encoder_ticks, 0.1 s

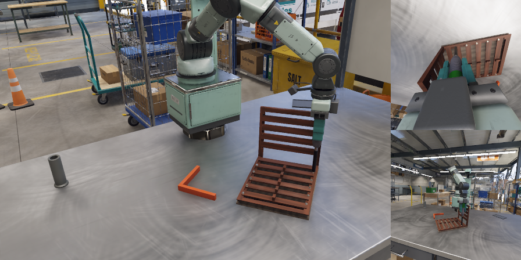R joints 10 54 40 92 -43 50 9, 515 120 165, 1 1 -100, 62 -78 0, 30. Camera 1164 -625 656, -80 40 -44, 47 88 -6
2162,2659,2507,3096,1561,2612,2147,30

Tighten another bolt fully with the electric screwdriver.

2161,2659,2507,3097,1561,2611,2148,0
